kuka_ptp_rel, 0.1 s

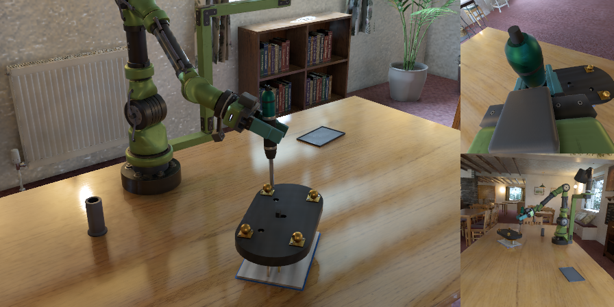R joints -18 -6 -14 140 114 37 -153, 404 130 248, 77 51 -38, 58 -81 6, 35. Camera 1268 -612 718, -74 52 -42, 58 81 -2

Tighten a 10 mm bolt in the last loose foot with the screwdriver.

PTP_REL {A1 0.03, A2 0.02, A3 0.16, A4 0.34, A5 0.86, A6 0.19, A7 -1.22}
GRIP(0.0)
